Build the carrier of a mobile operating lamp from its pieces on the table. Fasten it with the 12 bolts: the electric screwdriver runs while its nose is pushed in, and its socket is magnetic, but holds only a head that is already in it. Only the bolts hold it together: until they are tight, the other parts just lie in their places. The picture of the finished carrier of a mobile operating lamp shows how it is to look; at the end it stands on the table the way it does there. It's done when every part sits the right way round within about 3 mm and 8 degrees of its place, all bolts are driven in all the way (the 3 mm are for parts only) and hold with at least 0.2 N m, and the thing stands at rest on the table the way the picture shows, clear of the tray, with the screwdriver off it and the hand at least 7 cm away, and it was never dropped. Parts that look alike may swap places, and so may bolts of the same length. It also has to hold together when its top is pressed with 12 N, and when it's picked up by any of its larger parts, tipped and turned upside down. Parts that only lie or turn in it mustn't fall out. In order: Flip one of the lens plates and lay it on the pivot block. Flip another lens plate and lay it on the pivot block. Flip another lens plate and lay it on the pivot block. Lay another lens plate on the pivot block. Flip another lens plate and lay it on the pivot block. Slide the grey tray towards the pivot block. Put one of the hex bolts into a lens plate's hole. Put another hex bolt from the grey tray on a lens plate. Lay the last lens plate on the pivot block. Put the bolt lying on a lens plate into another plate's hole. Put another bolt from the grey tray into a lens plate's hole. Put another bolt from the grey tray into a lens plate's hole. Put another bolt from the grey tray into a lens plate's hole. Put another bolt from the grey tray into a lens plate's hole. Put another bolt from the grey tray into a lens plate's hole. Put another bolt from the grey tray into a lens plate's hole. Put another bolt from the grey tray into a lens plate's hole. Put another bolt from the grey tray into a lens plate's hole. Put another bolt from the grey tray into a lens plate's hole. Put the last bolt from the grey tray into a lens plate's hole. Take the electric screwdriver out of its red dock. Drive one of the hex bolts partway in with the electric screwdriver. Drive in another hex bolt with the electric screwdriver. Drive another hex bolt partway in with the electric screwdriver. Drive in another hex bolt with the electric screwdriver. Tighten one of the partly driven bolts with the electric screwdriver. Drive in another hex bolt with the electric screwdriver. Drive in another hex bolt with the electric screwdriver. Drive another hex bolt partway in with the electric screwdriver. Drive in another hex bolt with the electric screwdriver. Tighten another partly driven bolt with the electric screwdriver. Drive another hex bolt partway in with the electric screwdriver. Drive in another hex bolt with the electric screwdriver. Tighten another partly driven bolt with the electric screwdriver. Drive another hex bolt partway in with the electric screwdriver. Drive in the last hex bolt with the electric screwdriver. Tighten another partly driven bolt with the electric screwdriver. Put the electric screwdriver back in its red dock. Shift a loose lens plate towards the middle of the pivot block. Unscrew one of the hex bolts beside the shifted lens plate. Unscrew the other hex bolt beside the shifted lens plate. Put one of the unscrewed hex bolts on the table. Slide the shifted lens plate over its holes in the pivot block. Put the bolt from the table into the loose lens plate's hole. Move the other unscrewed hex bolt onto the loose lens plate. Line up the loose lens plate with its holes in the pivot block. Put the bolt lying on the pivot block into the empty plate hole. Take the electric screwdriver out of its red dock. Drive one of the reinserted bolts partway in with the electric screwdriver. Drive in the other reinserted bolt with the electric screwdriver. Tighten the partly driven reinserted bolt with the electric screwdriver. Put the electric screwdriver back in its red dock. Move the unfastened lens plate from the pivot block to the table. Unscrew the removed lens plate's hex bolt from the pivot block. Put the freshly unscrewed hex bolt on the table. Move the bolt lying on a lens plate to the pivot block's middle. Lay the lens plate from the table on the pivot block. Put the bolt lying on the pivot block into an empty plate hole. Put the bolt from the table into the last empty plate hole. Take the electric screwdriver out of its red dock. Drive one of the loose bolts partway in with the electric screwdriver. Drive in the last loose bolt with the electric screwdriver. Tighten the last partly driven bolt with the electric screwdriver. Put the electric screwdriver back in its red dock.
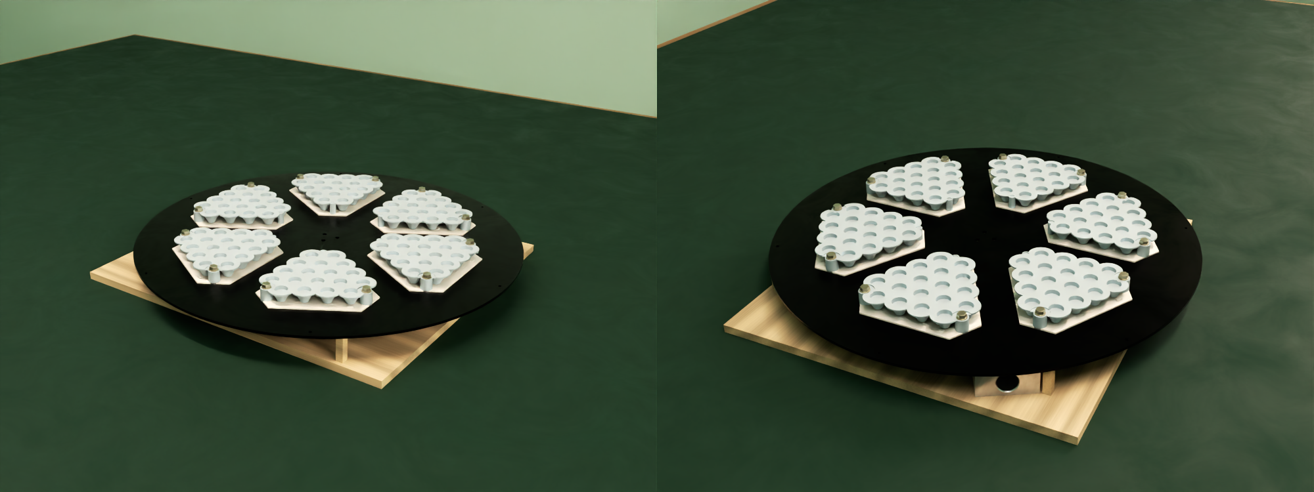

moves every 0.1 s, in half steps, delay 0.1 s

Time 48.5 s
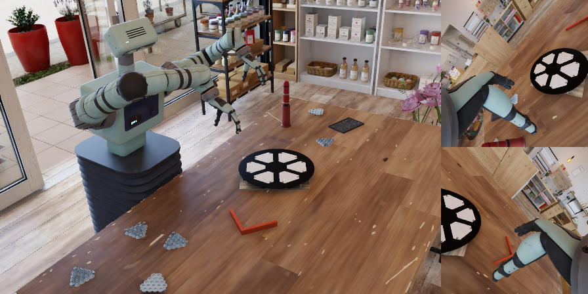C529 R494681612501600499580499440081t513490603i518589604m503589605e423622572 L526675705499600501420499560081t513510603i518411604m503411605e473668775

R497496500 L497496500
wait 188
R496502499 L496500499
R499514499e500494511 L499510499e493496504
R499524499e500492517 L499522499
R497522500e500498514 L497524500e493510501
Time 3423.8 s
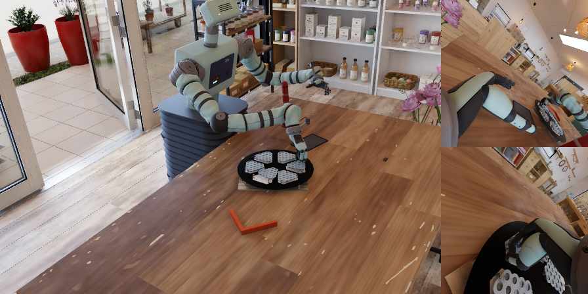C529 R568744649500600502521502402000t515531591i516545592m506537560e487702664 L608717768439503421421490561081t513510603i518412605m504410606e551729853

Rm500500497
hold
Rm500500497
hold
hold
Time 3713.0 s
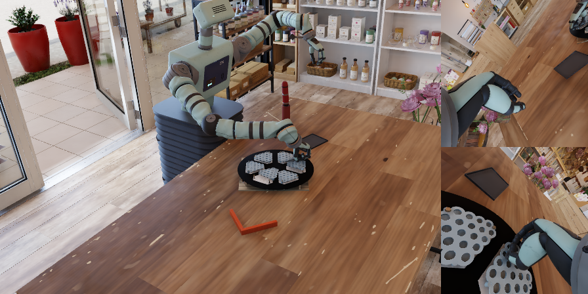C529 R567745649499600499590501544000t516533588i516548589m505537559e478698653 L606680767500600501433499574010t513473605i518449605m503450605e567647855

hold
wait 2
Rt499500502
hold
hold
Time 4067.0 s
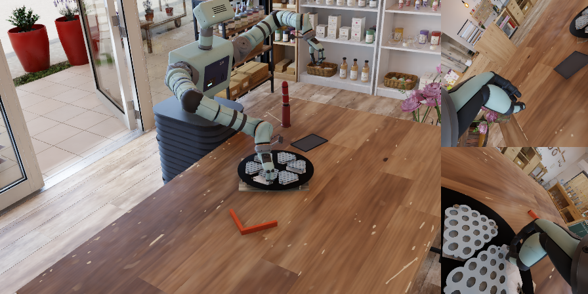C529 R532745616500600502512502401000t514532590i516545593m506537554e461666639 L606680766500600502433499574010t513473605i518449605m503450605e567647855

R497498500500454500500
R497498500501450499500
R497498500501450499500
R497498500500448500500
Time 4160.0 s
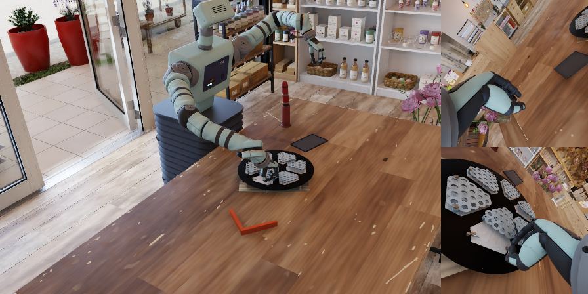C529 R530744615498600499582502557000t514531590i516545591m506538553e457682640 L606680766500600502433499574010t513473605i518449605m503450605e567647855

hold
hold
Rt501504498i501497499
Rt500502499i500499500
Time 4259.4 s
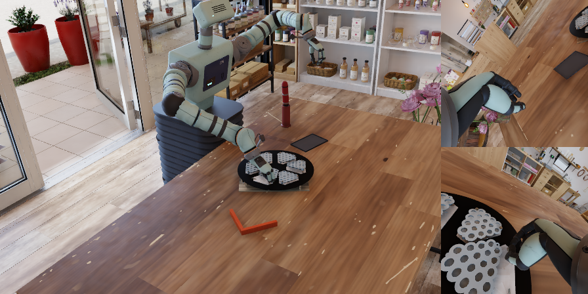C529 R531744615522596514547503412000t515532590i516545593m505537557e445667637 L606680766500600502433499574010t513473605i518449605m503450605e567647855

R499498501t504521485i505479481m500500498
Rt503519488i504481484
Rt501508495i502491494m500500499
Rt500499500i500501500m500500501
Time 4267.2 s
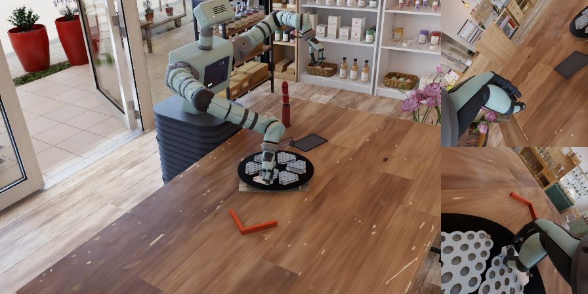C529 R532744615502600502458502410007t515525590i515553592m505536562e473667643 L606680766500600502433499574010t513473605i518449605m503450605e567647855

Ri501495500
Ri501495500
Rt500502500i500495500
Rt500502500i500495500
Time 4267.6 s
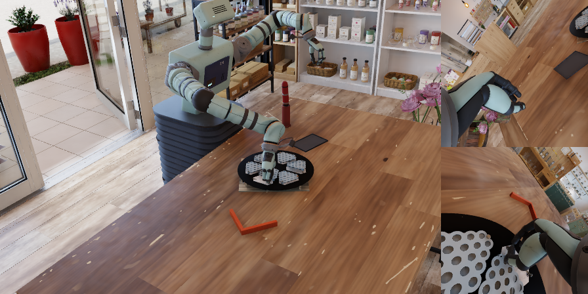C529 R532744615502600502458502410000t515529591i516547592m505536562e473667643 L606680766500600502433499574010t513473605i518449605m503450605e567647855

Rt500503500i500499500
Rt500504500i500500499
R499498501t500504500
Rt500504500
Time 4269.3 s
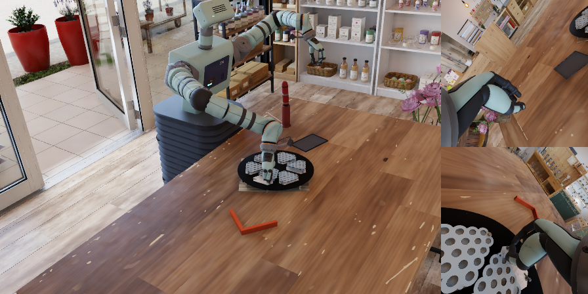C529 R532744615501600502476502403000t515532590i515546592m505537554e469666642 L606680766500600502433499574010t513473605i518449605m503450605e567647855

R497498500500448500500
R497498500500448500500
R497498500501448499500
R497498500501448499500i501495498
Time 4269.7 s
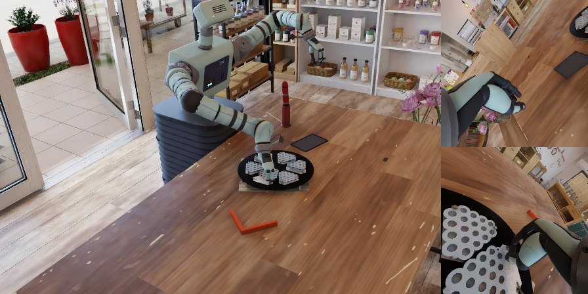C529 R532744615500600502516502401000t515532590i516546592m505538554e460666639 L606680766500600502433499574010t513473605i518449605m503450605e567647855

R497498500500448500500
R499498499500448500500t500504498e472496494
R500498500501448499500
R499498501501448499500
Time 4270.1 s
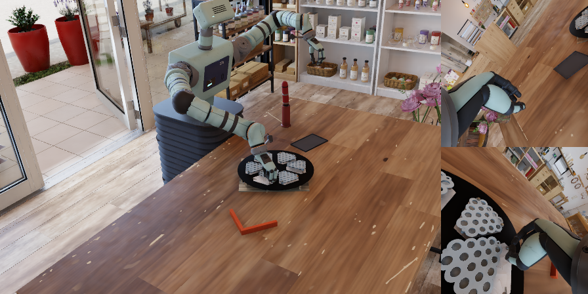C529 R531744616499600502553502415000t515532590i516546592m505538554e453665637 L606680766500600502433499574010t513473605i518449605m503450605e567648855

R497498500501448499500
R497498500501448499500
R499496501501450499500
R499498501500450500500e499494501
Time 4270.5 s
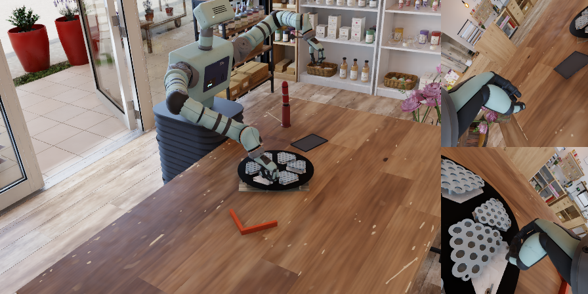C529 R531744616498600502582503443000t514532590i516546592m505538554e448665637 L605680766500600502433499574010t513473605i518449605m503450605e567647855

R499498501500448500500
R499498501500448500500
R499498499500448500500
R500498500499448499500
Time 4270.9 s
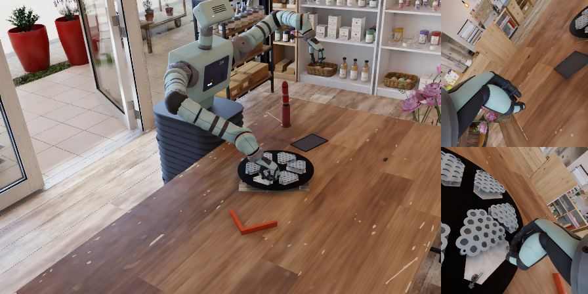C529 R530744615497600501598503479000t514532590i516546592m505538554e447667637 L605680766500600502433499574010t513473605i518449605m503450605e567647855

R499498501501448499500
R497498503500446500500
R500498503500446500500t501503499
R500498503501448499500
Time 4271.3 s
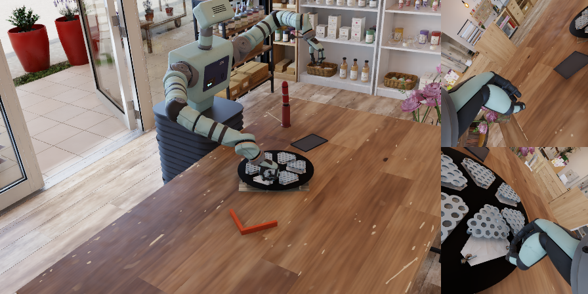C529 R530744615497600500598503519000t514532590i516546592m505538554e448675637 L605680766500600502433499574010t513473605i518449605m503450605e567647855

R500498503501448499500
R500498503500450500500
R500498503499460501500i501495497
R499498501499472501500
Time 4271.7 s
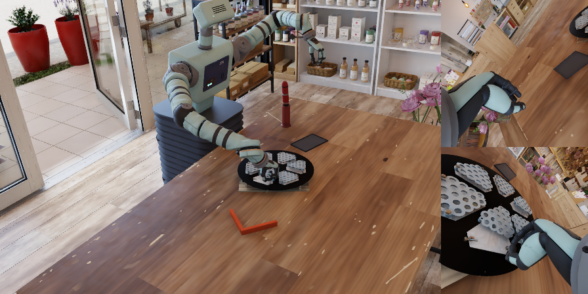C529 R530744615498600500585502552000t515532590i516545592m505538554e456681639 L605680766500600502433499574010t513473605i518449605m503450605e567647855

hold
hold
R497498503
hold
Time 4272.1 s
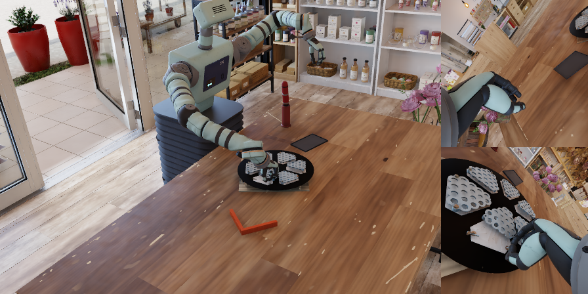C529 R530744615498600499582502557000t515532590i516545592m505538554e457681639 L605680766500600502433499574010t513473605i518449605m503450605e567647855

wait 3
Rt500501500i500498499
Rt500501500i500499500
Rt500499500i500501500
Rt500498500i500502500
Rt500497500i500503500
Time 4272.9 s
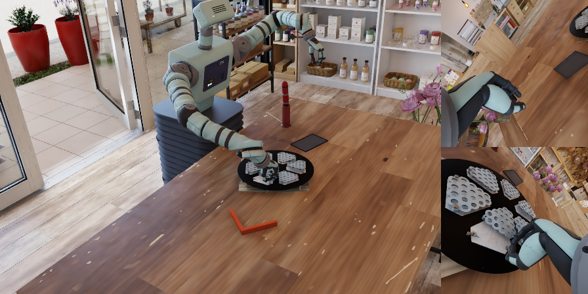C529 R530744615498600499582502557000t515532590i516546593m505538554e457681639 L606680766500600502433499574010t513473605i518449605m503450605e567647855

Rt500496500i500503500
Rt500494500i499507499m500499503
Rt500496500m500500505
Rm500500505
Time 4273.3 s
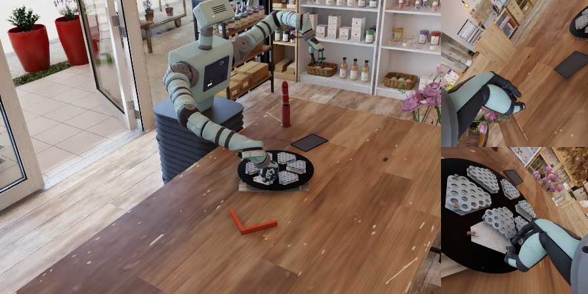C529 R530744615498600499582502557005t515527590i515551592m505537555e457681639 L606680766500600502433499574010t513473605i518449605m503450605e567647855

Rm500500505
hold
Rm500499503
hold
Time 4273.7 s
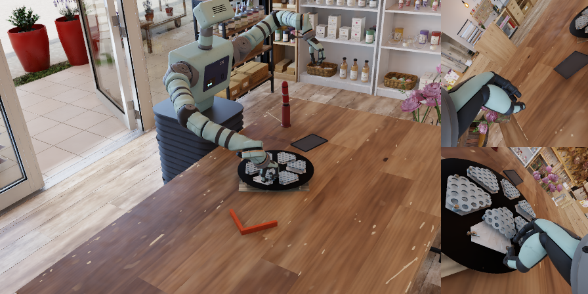C529 R530744615498600499582502557008t515525590i515554592m505537561e457681639 L606680766500600502433499574010t513473605i518449605m503450605e567647855

Rm500500501
hold
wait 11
R499496501500502500500
R499496501500516500500
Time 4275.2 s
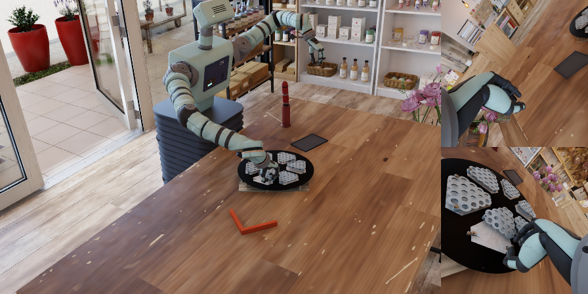C529 R530744615498600499583502556008t515525590i515554592m505536562e457681639 L606680766500600502433499574010t513473605i518449605m503450605e567647855

R499496501500534500500
R496496499499554499500
R494496500499566499500
R497496500500572500500
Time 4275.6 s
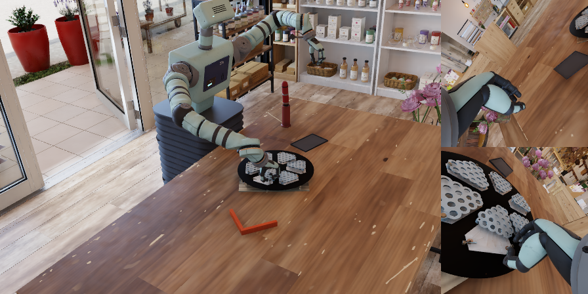C529 R530744615497600499596503528008t515525590i515554592m505537562e448677637 L606680766500600502433499574010t513473605i518449605m503450605e567647855

R499496501500572500500
R499496501499572499500
R499496501500572497500
R497496503501572499500
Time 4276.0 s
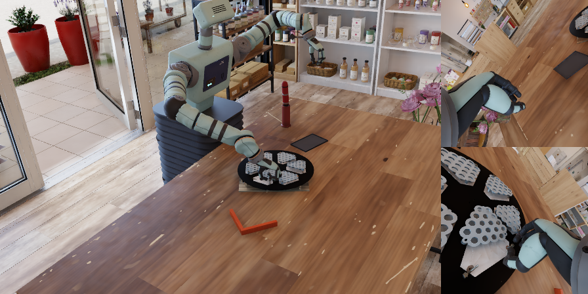C529 R531744615498600501596502473008t515525590i515554592m505537562e447667637 L606680766500600502433499574010t513473605i518449605m503450605e567647855

R499496501500574500500
R500494500497574500500
R499494499499574501500
R499496499500574500500
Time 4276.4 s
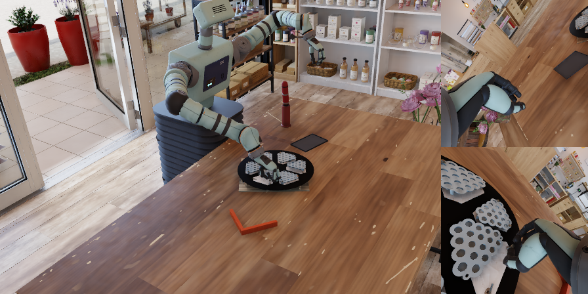C529 R531744616499600502567502426008t515525590i515554592m505537562e450666637 L605680766500600502433499574010t513473605i518449605m503450605e567647855

R499498501500574500500
R499496501499574501500
R499496501499570501500e556502512
R497498503499558501500
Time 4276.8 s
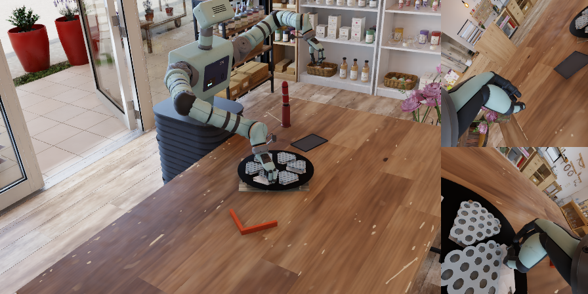C529 R532744615501600503518503402008t515525590i515554592m505537562e460667639 L606680766500600502433499574010t513473605i518449605m503450605e567647855

R497496503499540501500
R496496501500520503500
R497496500
R499498501500502500500
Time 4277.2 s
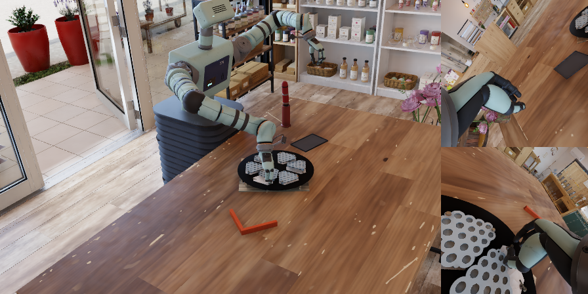C529 R532744615501600502493502400008t515525590i515554592m505537562e464667640 L606680766500600502433499574010t513473605i518449605m503450605e567647855

R499498501
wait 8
Rt500502500i500498500
Rt500504500i500495500
R497496500
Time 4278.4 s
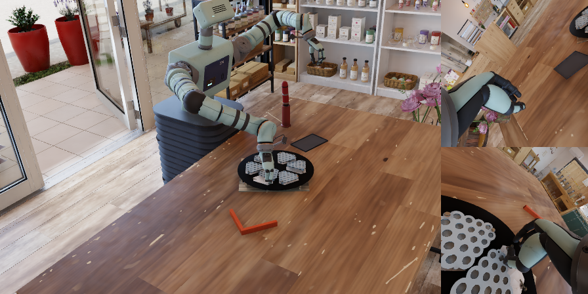C529 R532744615501600502492502400005t515527590i515553592m505536562e464667640 L606680766500600502433499574010t513473605i518449605m503450605e567647855

Ri501495500
Ri501495500
Rt500502500i501495500
Rt500502501i500495500
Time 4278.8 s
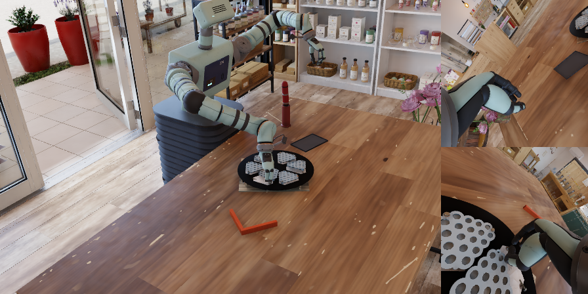C529 R532744615501600502492502400000t515529590i516546592m505537562e464667640 L606680766500600502433499574010t513473605i518449605m503450605e567647855

Rt500503500i500496499
Rt500504500i500499500
Rt500504500
Rt500501499i500497499
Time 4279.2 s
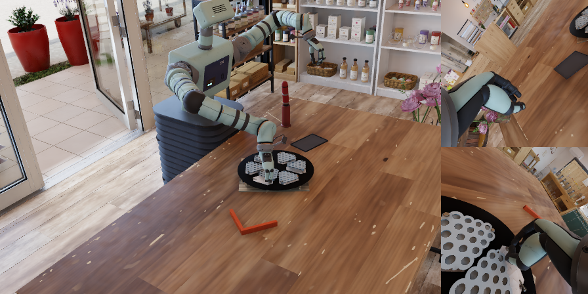C529 R532744615501600502492502400000t515532591i516545592m505537562e464667640 L606680766500600502433499574010t513473605i518449605m503450605e567647855

Rt501503498i501494497m500500497
hold
R499498501t500504498
Rm500500497
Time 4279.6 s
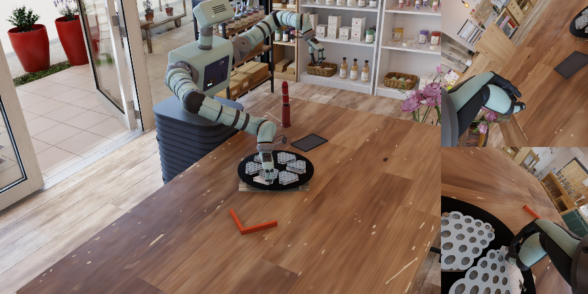C529 R532744615501600502492502400000t515531591i516545592m506537560e464667640 L606680766500600502433499574010t513473605i518449605m503450605e567647855

hold
Rm500500497
Rt501505497m500500497
hold
Rm500500498
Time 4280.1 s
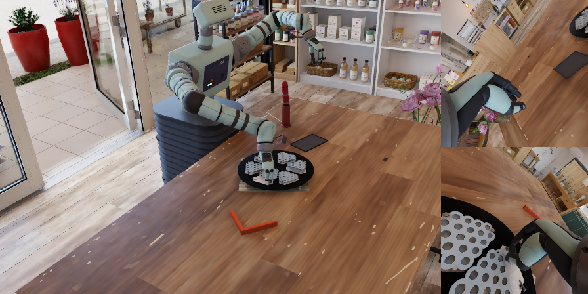C529 R532744615501600502492502400000t514531591i516545592m506537556e464667640 L606680766500600502433499574010t513473605i518449605m503450605e567647855

R499500501m500501498
hold
R499500501500498500500
R499498501500490500500
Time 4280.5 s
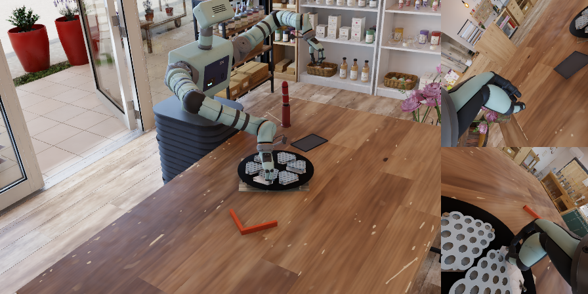C529 R532744615501600502493502400000t515531591i516545592m506538554e464667640 L605680766500600502433499574010t513473605i518449605m503450605e567647855

R499498504500478500500
R500498503500464500500
R499500501500452500500
R497500503500448500500t501504498
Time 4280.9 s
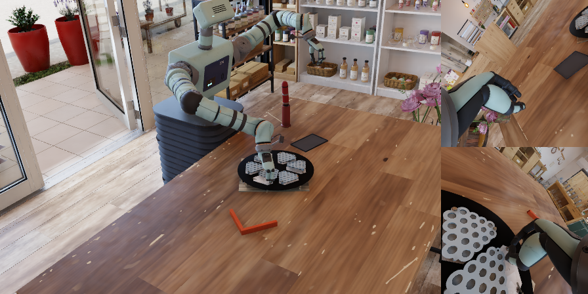C529 R532744615500600502514502401000t515531591i516545592m506538554e459667639 L606680766500600502433499574010t513473605i518449605m503450605e567647855

R497498503500446500500
R497498503500446500500
R497500503501446499500e473496495
R496498501501446499500
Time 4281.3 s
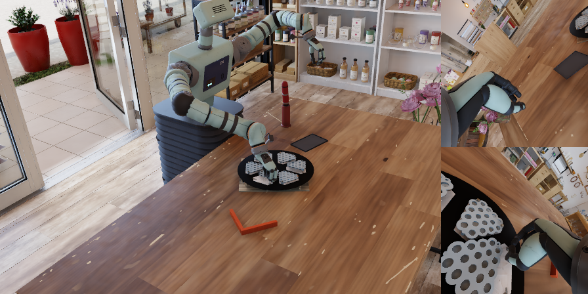C529 R532744616499600502552502415000t515531591i516545592m506538554e451666637 L606680766500600502433499574010t513473605i518449605m503450605e567647855

R497498500500448500500
R497498500500448500500t500504498
R496498501501446499500
R497498500501446499500
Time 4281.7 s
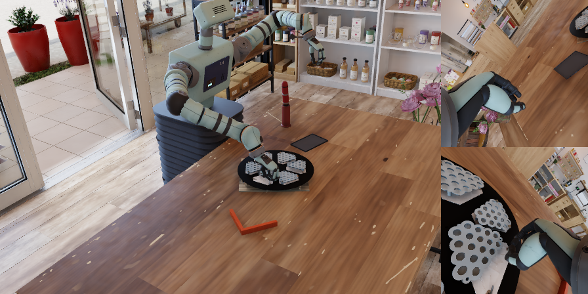C529 R531744616498600502582503442000t515531591i516545592m506538553e447666637 L606680766500600502433499574010t513473605i518449605m503450605e567647855

R497498500500446500500
R497498500499448499500
R497498500500448500500
R497500500500446500500
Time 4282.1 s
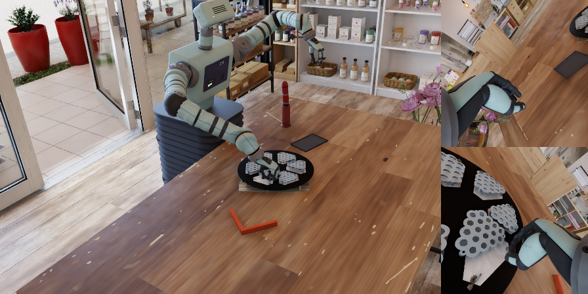C529 R531744616497600500598503479000t515531591i516545592m506538553e446669637 L606680766500600502433499574010t513473605i518449605m503450605e567647855

R499500499501446499500
R499500499501446499500
R499500501501446499500
R499500501500448500500
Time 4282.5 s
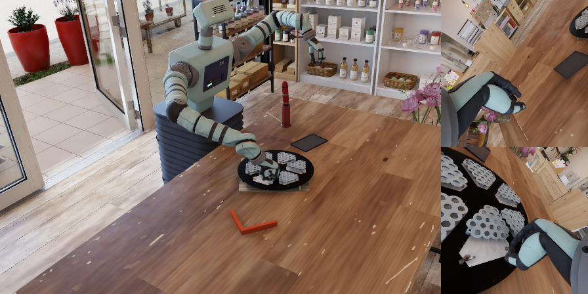C529 R531744615498600500598502520000t515530591i516544592m506538553e449678638 L605680766500600502433499574010t513473605i518449605m503450605e567647855

R497500500500448500500
R497498500500456500500
R500498500500470500500
R499500501500484500500
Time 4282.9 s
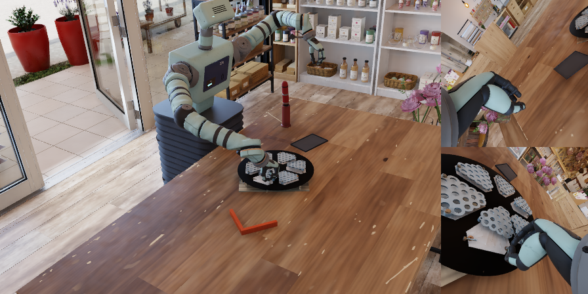C529 R530744615498600499585502553000t515530591i516544592m506538553e456682639 L606680766500600502433499574010t513473605i518449605m503450605e567647855

R496500501501494501500
hold
hold
hold
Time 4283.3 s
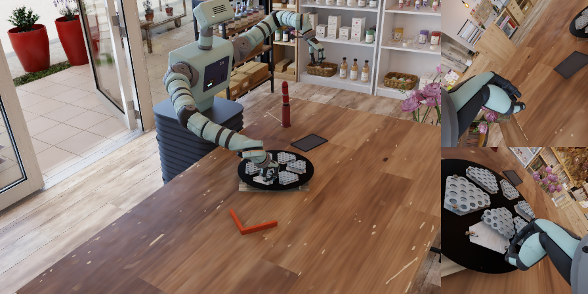C529 R530744615498600499582502557000t515530591i516544592m506538553e458682640 L605680766500600502433499574010t513473605i518449605m503450605e567647855

hold
hold
Rt500503499i500498499
Rt500501500i500499500
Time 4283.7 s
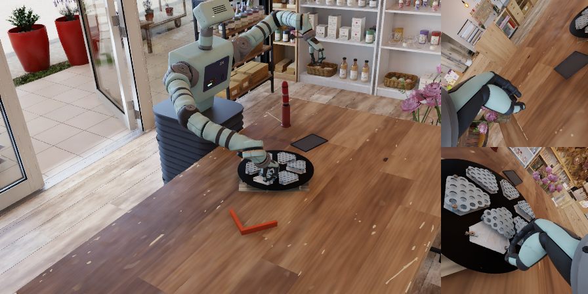C529 R530744615498600499582502557000t515530591i516544592m506538553e458682640 L606680766500600502433499574010t513473605i518449605m503450605e567647855

Rt500499500i500501500
Rt500498500i500502500
Rt500497500i500503500
R499498501t500496500i499504500
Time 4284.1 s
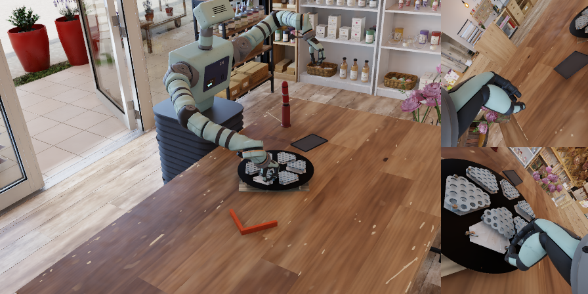C529 R530744615498600499582502557000t515529591i516545591m506538553e458682640 L606680766500600502433499574010t513473605i518449605m503450605e567647855

R499496501t500494500i499508500m500499503
Rt500497500i499507500m500499506
Rm500499506
Rm500500505
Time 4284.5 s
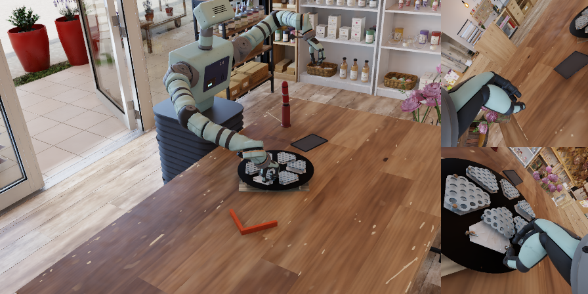C529 R530744615498600499582502557007t515524591i515553592m506537557e458682640 L606680766500600502433499574010t513473605i518449605m503450605e567647855

Rm500500503
Rm500500502
Rm500500502
hold
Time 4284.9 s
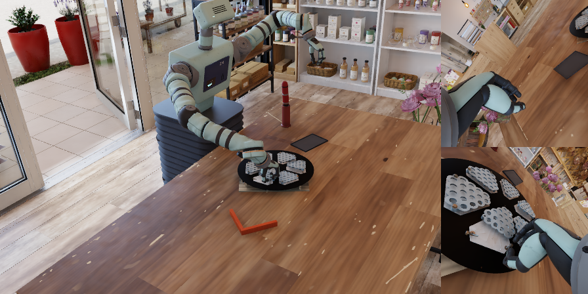C529 R530744614498600499582502557008t515525591i515554592m506536561e458682640 L606680766500600502433499574010t513473605i518449605m503450605e567647855

hold
hold
hold
hold
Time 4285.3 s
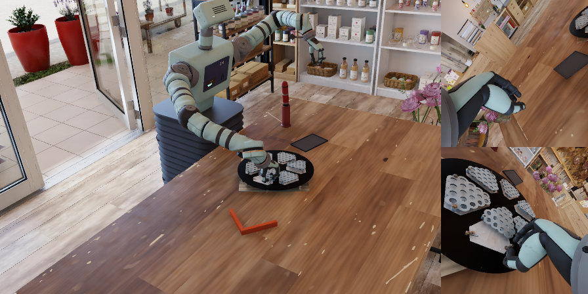C529 R530744615498600499582502557008t515525591i515554592m506536562e458682640 L606680766500600502433499574010t513473605i518449605m503450605e567647855

hold
hold
hold
hold
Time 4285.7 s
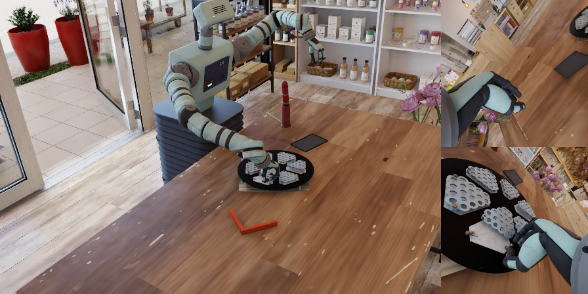C529 R530744615498600499582502557008t515525591i515554592m506536562e458682640 L606680766500600502433499574010t513473605i518449605m503450605e567647855

hold
hold
hold
hold
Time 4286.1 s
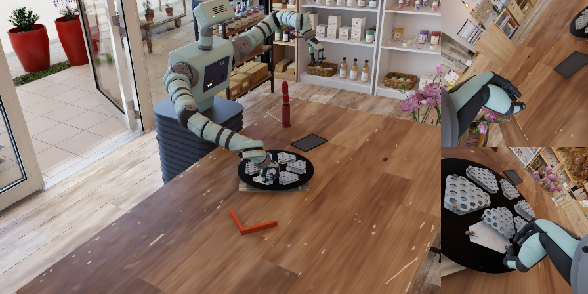C529 R530744615498600499582502557008t515525591i515554592m506536562e458682640 L606680766500600502433499574010t513473605i518449605m503450605e567647855

hold
R499496501499506499500t500498500i500502500
R499498501499522499500
R496498501500540500500
